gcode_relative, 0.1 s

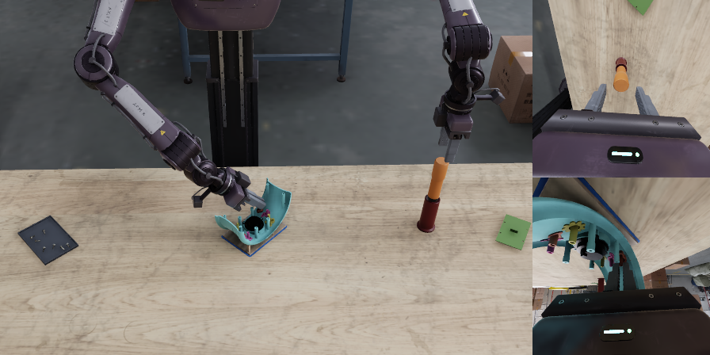R 401 85 60, -17 69 -70, -96 -27 -3, 6. L 436 534 265, 0 -1 -100, 100 0 0, 53. Base. Camera 1567 87 1176, -75 1 -66, 1 100 0

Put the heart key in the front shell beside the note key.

T1 G91 G1 X0.8 Y0.3 Z0.6 A0.0 B0.0 C0.0 S0.1
